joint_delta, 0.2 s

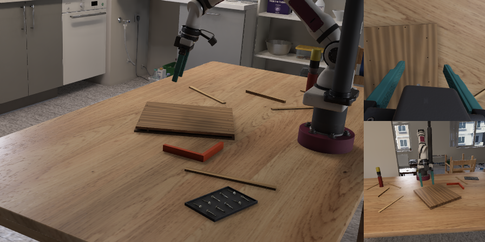R joints -1 42 80 -9 55 -34, 526 30 135, 20 8 -98, 30 -95 -2, 76. Camera -309 1556 567, 44 -84 -32, -87 -49 6

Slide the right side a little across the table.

R458556460525444525500
